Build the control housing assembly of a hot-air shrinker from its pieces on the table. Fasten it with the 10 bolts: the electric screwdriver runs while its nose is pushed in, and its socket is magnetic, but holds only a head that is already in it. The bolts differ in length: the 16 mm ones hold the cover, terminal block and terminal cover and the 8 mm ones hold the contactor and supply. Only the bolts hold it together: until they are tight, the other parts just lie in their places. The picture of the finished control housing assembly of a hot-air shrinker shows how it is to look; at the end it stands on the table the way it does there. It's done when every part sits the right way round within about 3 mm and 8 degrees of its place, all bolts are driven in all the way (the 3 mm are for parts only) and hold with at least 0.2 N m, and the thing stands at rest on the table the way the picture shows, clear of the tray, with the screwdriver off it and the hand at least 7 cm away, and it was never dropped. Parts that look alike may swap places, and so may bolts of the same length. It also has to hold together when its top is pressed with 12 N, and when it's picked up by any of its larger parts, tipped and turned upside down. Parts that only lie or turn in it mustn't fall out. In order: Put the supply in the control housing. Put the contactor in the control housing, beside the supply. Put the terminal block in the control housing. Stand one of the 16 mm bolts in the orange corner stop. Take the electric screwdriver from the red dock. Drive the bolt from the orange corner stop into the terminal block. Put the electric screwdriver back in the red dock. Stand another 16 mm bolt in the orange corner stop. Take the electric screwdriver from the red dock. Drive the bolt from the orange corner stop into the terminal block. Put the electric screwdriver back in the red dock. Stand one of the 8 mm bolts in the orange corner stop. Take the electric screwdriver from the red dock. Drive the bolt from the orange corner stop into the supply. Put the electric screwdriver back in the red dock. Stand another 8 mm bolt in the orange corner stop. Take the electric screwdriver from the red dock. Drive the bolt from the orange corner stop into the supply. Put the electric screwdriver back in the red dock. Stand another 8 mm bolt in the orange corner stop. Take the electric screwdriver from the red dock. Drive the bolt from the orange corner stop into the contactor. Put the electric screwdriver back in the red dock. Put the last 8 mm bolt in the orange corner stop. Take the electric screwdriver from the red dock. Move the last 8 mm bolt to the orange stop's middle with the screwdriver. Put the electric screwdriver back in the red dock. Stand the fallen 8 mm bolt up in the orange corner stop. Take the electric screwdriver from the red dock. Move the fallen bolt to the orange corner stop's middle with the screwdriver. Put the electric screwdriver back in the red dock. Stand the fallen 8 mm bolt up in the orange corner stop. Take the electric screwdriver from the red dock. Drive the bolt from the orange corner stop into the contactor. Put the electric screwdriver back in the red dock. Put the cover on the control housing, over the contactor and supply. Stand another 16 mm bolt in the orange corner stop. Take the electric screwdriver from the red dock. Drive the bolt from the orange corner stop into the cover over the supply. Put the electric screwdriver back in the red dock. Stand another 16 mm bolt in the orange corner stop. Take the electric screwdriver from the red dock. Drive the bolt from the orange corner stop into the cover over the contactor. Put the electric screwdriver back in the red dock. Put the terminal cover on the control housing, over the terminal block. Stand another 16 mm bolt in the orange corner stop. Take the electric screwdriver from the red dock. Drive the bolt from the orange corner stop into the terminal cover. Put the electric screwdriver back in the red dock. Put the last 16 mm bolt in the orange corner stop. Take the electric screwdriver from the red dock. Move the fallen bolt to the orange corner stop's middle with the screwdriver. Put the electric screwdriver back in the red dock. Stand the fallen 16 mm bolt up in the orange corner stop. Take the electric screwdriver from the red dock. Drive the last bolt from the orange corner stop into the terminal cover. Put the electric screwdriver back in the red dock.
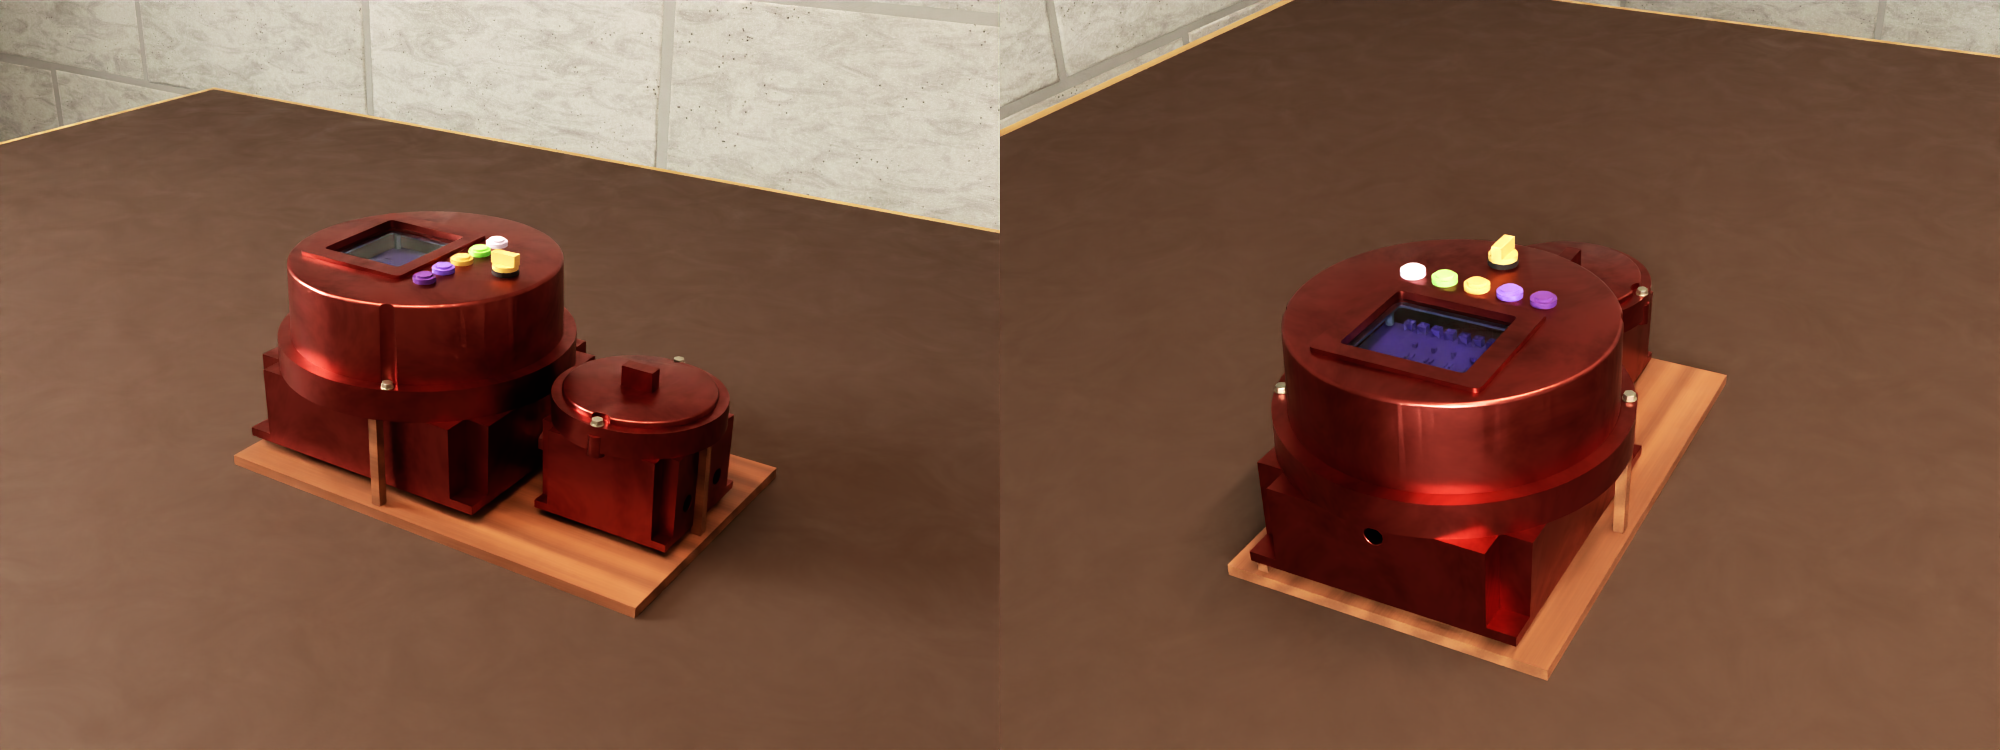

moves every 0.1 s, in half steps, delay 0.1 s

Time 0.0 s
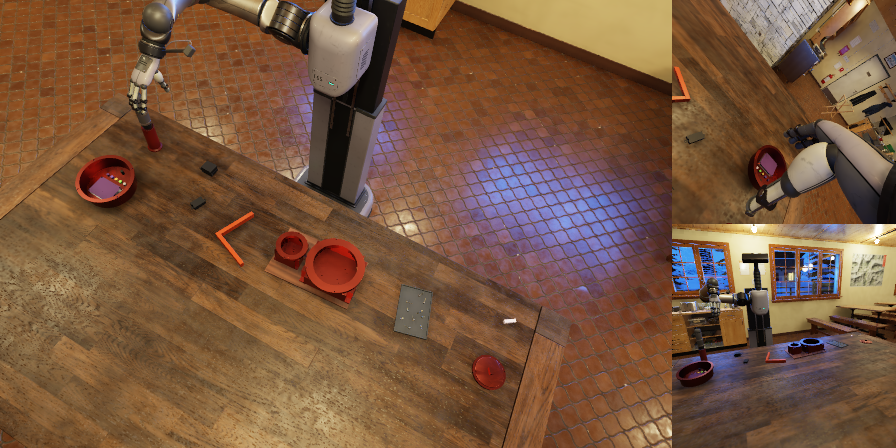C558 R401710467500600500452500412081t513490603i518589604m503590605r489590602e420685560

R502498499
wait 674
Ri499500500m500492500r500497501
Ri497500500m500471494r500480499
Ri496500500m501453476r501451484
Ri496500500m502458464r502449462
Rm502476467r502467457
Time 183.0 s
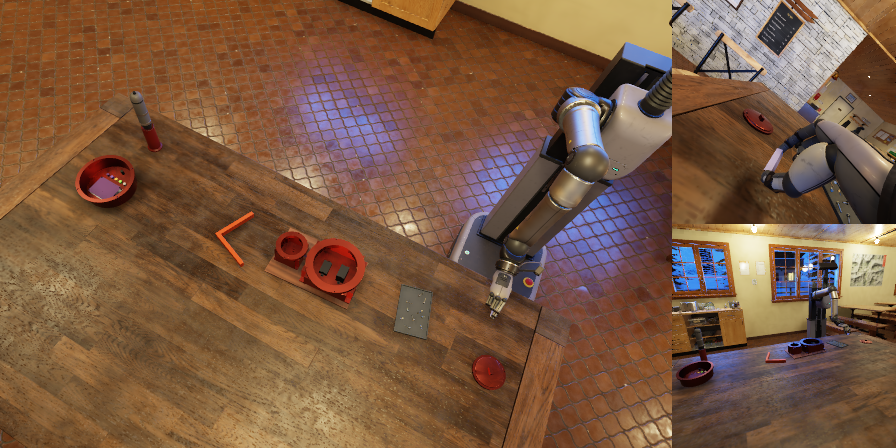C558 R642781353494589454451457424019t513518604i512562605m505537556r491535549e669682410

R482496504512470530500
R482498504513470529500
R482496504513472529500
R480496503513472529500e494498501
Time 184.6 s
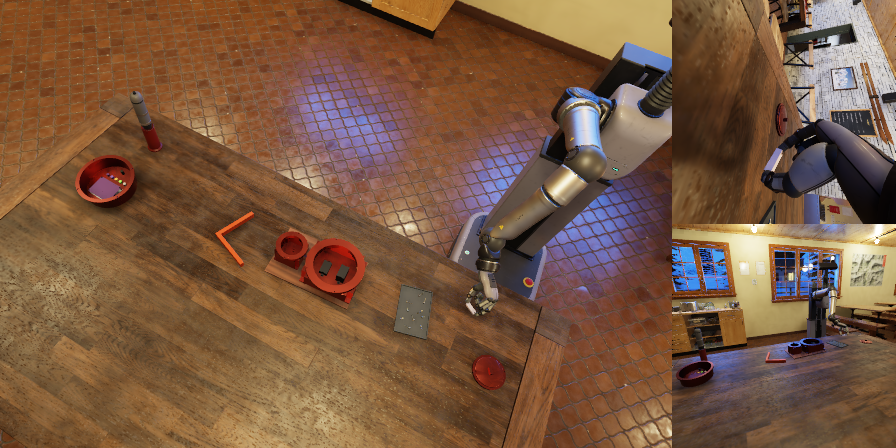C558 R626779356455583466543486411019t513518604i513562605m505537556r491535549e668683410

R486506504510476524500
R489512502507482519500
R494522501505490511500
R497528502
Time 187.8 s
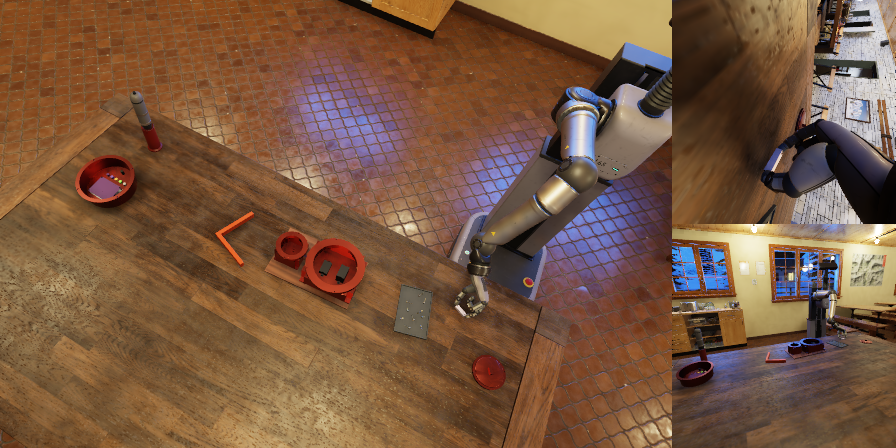C558 R622787357445574461559501419019t513518604i513562605m505537556r491535549e668692409

hold
R503498501
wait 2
R503500501
hold
R504502500
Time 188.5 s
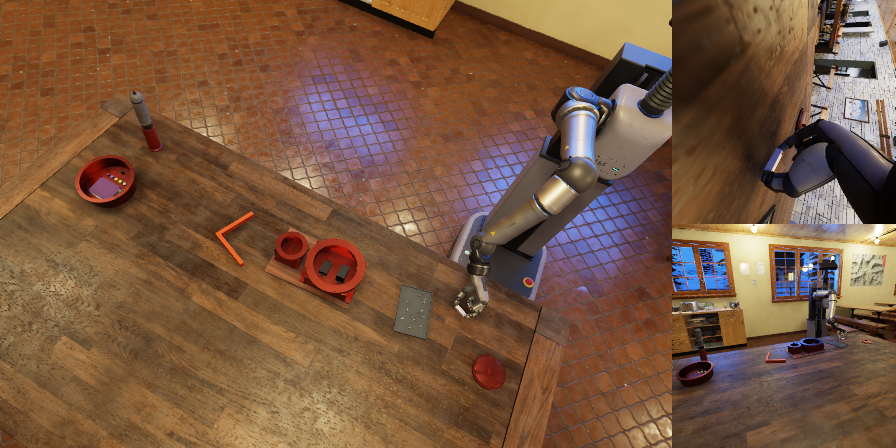C558 R622788357445574461559501419019t513518604i513562605m505537556r491535549e668692409

R504502500
R503504501
hold
R501502502
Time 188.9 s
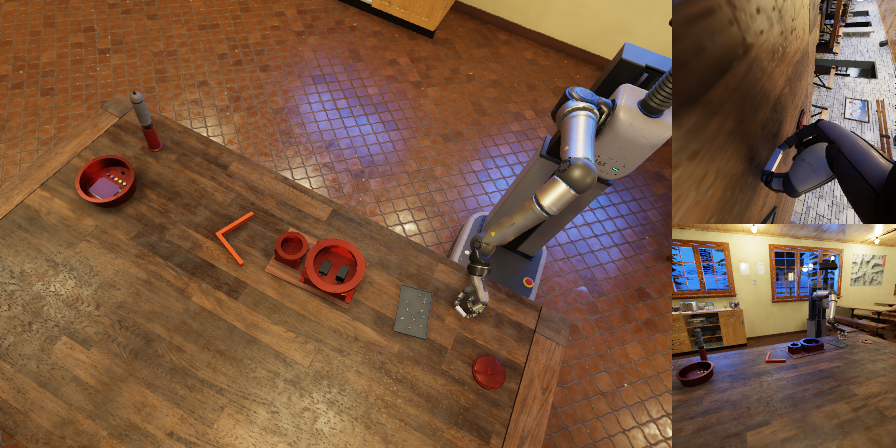C558 R622788357445574461559501419019t513518604i513562605m505537556r491535549e668693409

R501504502
R501506502
R500498500
hold
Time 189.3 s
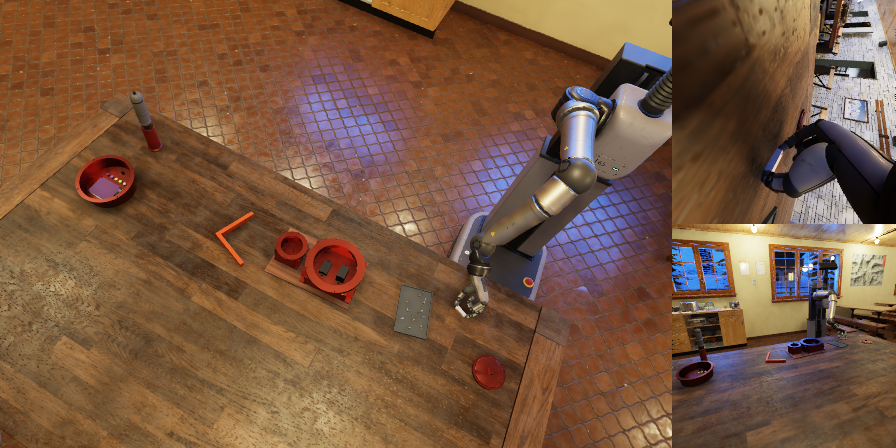C558 R622789357445573460559501419019t512518604i512562605m505537556r491535549e668693409

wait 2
R503498501
hold
Rt501504500
Rt500503500i500497500
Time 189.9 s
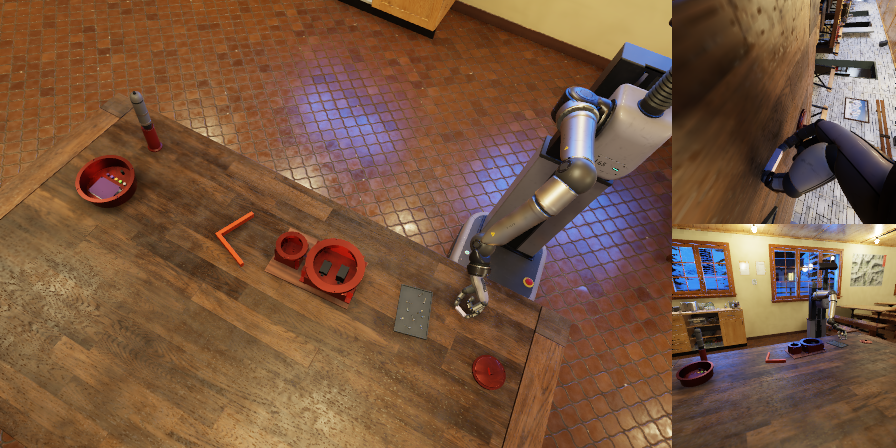C558 R622788357445574461559501419019t513518604i513562605m505537556r491535549e668693409

Rt500501500i500499500
Rt500499500i500501500
Rt500498500i500503500
Rt500497500i500503500
hold
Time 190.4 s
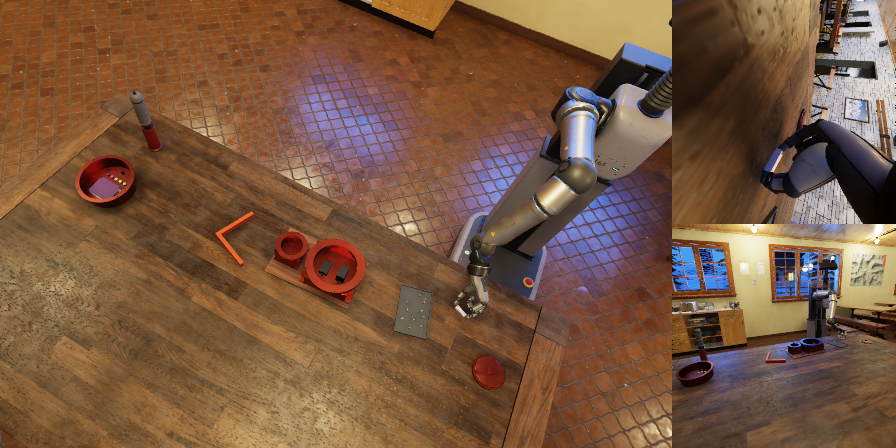C558 R622788357445574461559501419021t513516604i512563606m505537556r491535549e668693409

Rt500499500
hold
Rt500496500i500505500m500500501r500500501
Rm500500503r500499503
Rt500496500i500503500m500500505r500499504
Rr500499504
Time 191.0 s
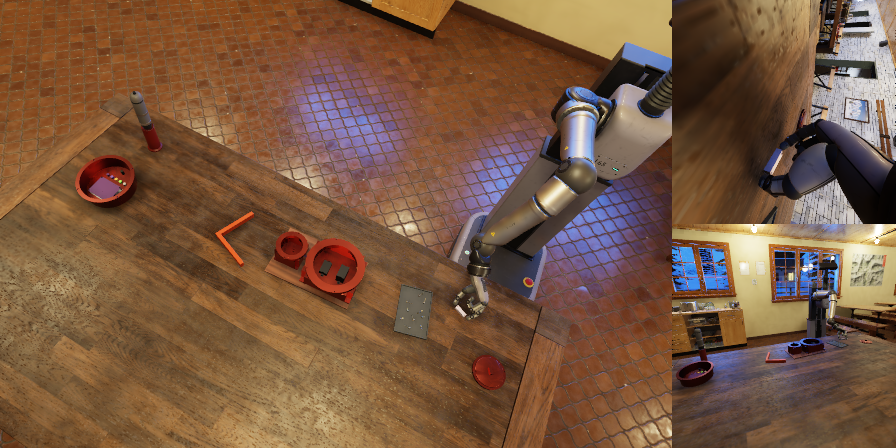C558 R622788357445574461559501419028t513512604i512568606m505537557r491535550e668693409

Rm500500503r500500503
Rm500500502r500500502
hold
Rr500500501
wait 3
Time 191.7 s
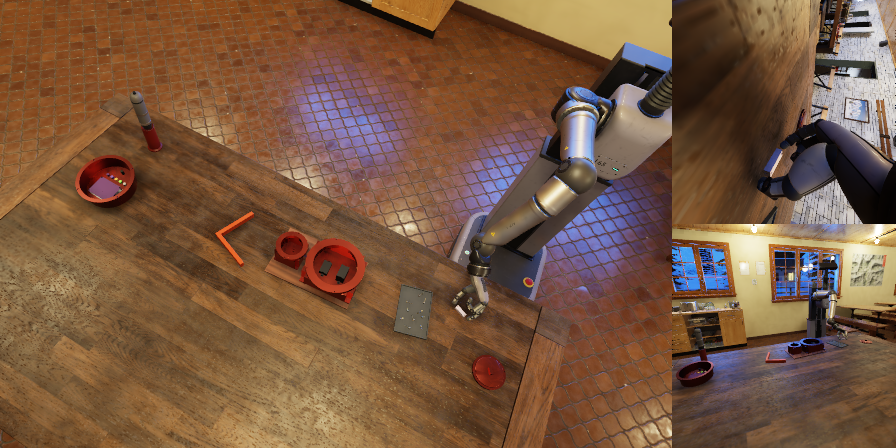C558 R622788357445574461559501419030t513510604i512569606m505537562r491534555e668693409

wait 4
R501494502
R501484502
R502472499
R502462499
R502460499
